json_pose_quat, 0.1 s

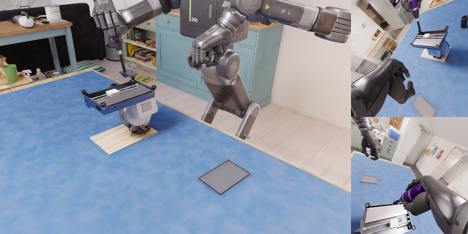R 515 1 388, 3 33 -94, 54 79 30, 28, tips 14 27 124, 24 71 125, 6 70 125, -10 43 56, -22 41 51. L 401 296 322, 0 0 -100, -82 57 0, 3, tips 18 -33 106, 18 -60 108, 7 -43 74, -10 -40 66, -22 -39 59. Base. Camera 1058 834 621, -62 -62 -49, -71 70 0
{"right": {"position": [0.515, 0.001, 0.388], "rotation": [0.034, -0.279, -0.945, -0.166], "gripper": 0.028, "thumb": [0.014, 0.027, 0.124], "index": [0.024, 0.071, 0.125], "middle": [0.006, 0.070, 0.125], "ring": [-0.010, 0.043, 0.056], "little": [-0.022, 0.041, 0.051]}, "left": {"position": [0.401, 0.296, 0.322], "rotation": [0.000, 0.462, -0.887, -0.001], "gripper": 0.003, "thumb": [0.018, -0.033, 0.106], "index": [0.018, -0.060, 0.108], "middle": [0.007, -0.043, 0.074], "ring": [-0.010, -0.040, 0.066], "little": [-0.022, -0.039, 0.059]}, "base": [0.000, 0.000, 0.000]}

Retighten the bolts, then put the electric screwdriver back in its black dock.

{"right": {"position": [0.552, 0.008, 0.376], "rotation": [0.027, -0.349, -0.929, -0.121], "gripper": 0.013, "thumb": [0.018, 0.061, 0.111], "index": [0.022, 0.057, 0.121], "middle": [0.006, 0.053, 0.118], "ring": [-0.010, 0.043, 0.055], "little": [-0.021, 0.041, 0.052]}, "left": {"position": [0.401, 0.297, 0.322], "thumb": [0.017, -0.033, 0.107], "middle": [0.006, -0.043, 0.074], "ring": [-0.010, -0.040, 0.065], "little": [-0.021, -0.040, 0.060]}}
